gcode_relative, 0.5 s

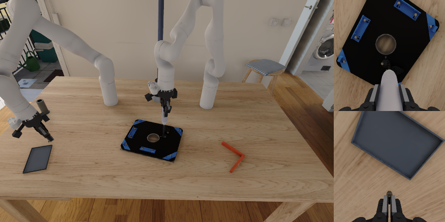R 468 -525 88, 0 25 -97, -68 -71 -19, 3. L 364 38 190, 0 0 -100, -96 -29 0, 30. Camera 1072 28 783, -77 2 -64, 0 100 4

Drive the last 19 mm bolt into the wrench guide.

T1 G91 G1 X-8.8 Y43.0 Z5.8 A3.5 B-7.0 C18.1 S0.0
T2 G91 G1 X-0.2 Y0.0 Z-1.7 A0.0 B0.0 C0.0 S0.2
